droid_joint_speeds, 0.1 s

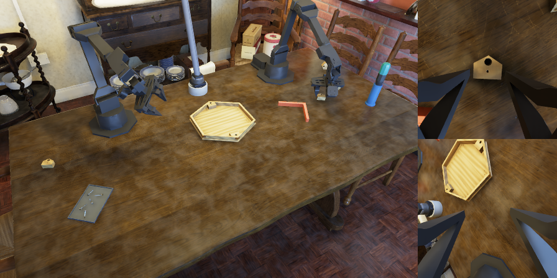R joints 12 -17 120 33 74 -42, 309 -309 952, -2 53 -85, 70 -60 -39, 66. L joints -3 12 116 -10 64 -31, 373 517 787, -21 15 -97, 55 83 1, 51. Camera 1238 -594 1619, -66 35 -66, 47 88 0

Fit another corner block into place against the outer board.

[0.00, 0.00, 0.00, 0.00, 0.00, 0.00, 0.00, -0.01, 0.04, 0.03, -0.01, -0.07, 0.00, 0.23]
